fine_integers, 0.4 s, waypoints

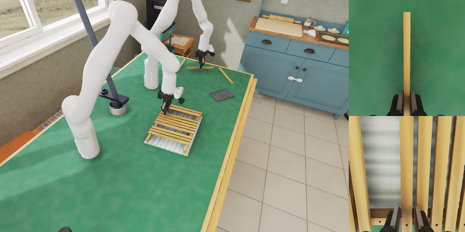R 300 58 72, -4 -1 -100, 7 -100 0, 19. L 299 698 44, 0 1 -100, 49 -87 -1, 7. Camera 678 -801 889, -26 69 -67, 92 40 5
29951,5827,7167,31333,1088,-704,1941,29944,69792,4364,-30323,-7916,21,693

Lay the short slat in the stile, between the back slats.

29945,5755,8485,31353,1089,-836,1995,30689,65491,11740,-31920,-3024,116,725
